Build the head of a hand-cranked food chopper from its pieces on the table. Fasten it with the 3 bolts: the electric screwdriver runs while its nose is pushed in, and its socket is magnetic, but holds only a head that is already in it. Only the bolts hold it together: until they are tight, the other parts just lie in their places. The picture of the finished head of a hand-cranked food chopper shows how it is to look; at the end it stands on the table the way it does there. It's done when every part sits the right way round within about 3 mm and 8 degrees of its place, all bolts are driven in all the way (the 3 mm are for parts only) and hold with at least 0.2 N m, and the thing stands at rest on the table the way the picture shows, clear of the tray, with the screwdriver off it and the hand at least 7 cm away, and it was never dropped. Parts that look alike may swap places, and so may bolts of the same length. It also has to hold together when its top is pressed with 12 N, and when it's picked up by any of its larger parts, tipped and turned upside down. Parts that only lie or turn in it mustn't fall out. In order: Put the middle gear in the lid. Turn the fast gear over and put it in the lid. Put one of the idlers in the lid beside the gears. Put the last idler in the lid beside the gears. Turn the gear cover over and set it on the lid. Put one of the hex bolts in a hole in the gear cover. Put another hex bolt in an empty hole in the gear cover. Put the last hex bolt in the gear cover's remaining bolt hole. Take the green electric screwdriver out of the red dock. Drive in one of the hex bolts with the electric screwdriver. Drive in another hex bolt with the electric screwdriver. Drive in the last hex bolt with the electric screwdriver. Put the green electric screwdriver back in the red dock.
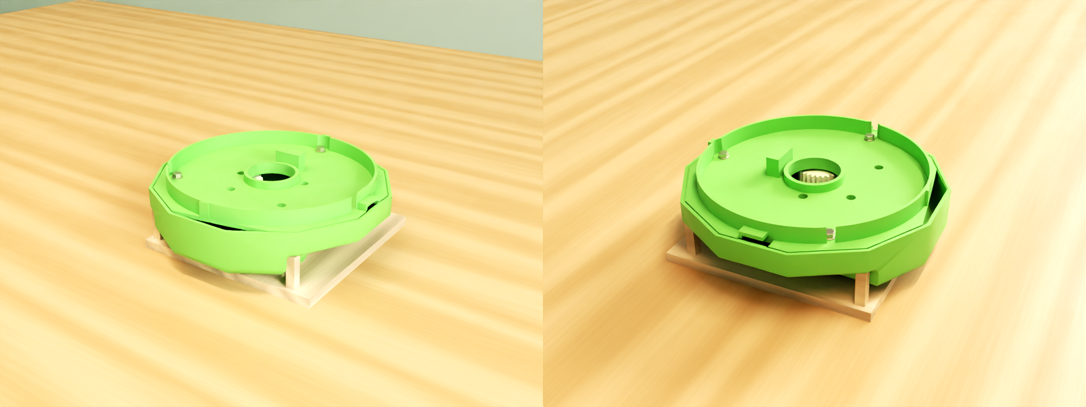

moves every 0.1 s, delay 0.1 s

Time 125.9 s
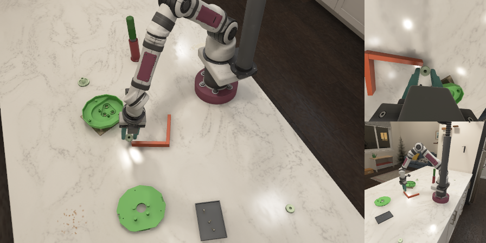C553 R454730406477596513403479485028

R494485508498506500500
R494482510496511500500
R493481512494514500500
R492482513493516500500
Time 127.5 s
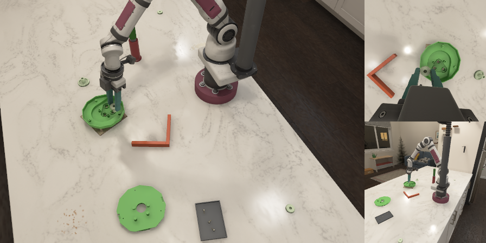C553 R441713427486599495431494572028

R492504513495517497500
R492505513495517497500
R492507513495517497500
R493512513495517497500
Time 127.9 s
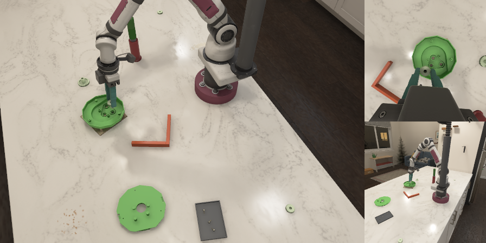C553 R438715433489599489452504587028

R493517512495516497500
R495519508497510498500
R498518504499504499500
R500511501
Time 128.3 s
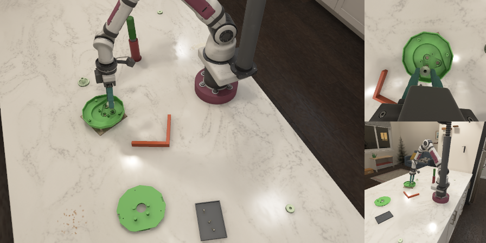C553 R436722437491599485469511595028

R500504500
hold
hold
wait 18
R500503500
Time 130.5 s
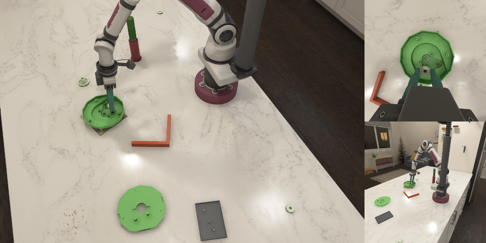C553 R436724437491599486469511595028

R499506500
R499507500500501500500
R500507500
R500506500
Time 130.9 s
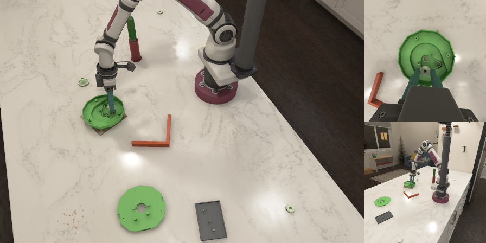C553 R435727437491599486470511595028

R500504500
hold
hold
hold
R500503501
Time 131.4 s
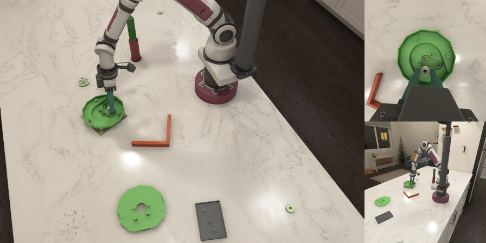C553 R435727437490598485470511595028

hold
R500502502
hold
R500503501501500500500
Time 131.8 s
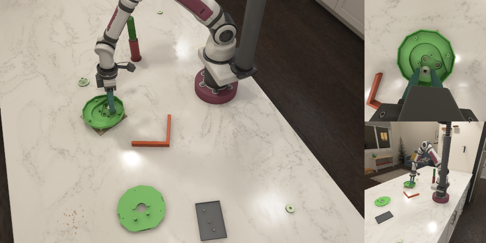C553 R435727438490598485470511595028

R500502500502500501500
R500502500504500501500
R501502499504500501500
R501504499504500502500
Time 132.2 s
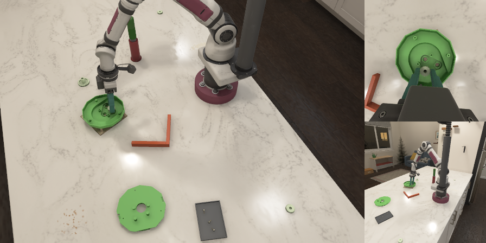C553 R435728438490599490470507595028

R501505499504500502500
R501504499504500501500
hold
R500503499
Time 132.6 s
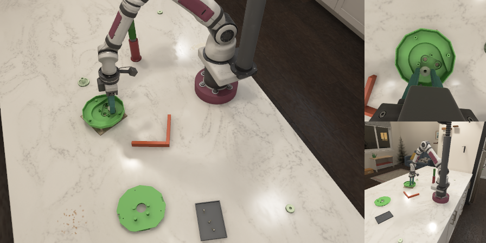C553 R435729437486599496470499595028

hold
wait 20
R500502500
R500501500500500499515
R500501500500500499511
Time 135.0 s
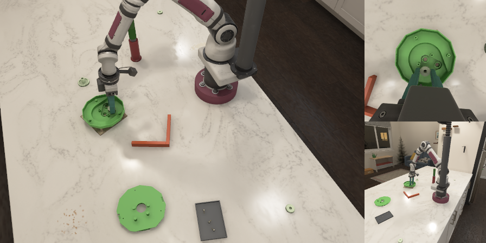C553 R435729437487599496470500595028

hold
hold
R500497500
R500491500
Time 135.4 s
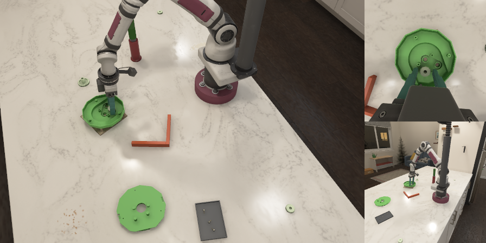C553 R435729437488599496470500595039

R500488500
R500488500
R500491500
hold
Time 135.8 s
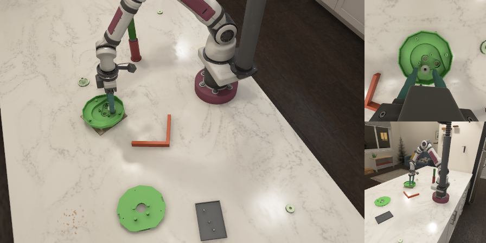C553 R435724437487599496470500595039

hold
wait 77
R500499500
R502494500499501500500
R505489500498503498500
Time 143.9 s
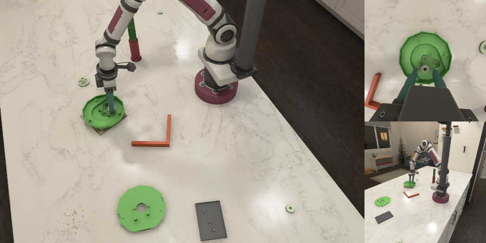C553 R435723437488599496470500595039

R510491499496508495500
R513496498494512493500
R514499496494514492500
R513500495493514491500
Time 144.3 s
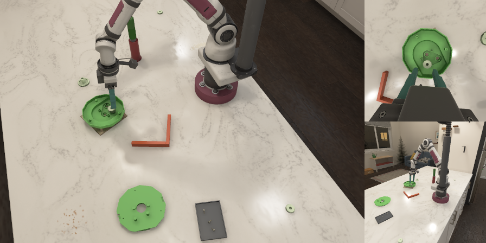C553 R439720437493599491481507598039

R513500494493514491500
R512500493493514491500
R510500493493515491500
R509500492492515492500
